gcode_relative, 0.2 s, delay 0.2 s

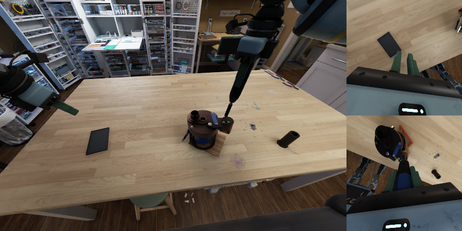R 520 -261 349, -2 -2 -100, 64 -77 0, 32. L 523 296 274, 31 -22 -93, -57 -82 1, 17. Base. Head -6 45. Camera 205 -9 531, 70 -8 -71, -11 -99 0

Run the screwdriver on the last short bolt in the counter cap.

T1 G91 G1 X5.7 Y-33.8 Z3.0 A-0.4 B-0.2 C-5.8 S1.0
T2 G91 G1 X0.0 Y0.0 Z0.0 A0.0 B0.0 C0.0 S16.0
